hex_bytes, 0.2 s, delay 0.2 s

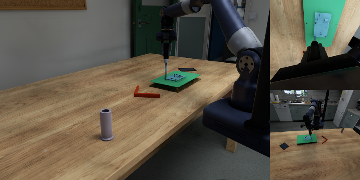R 177 237 1324, -2 98 -19, 95 -4 -30, 28. Base. Camera 417, 0 33 95, 100 1 0

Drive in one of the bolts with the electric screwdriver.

7EF80680380E818800FFF800800800
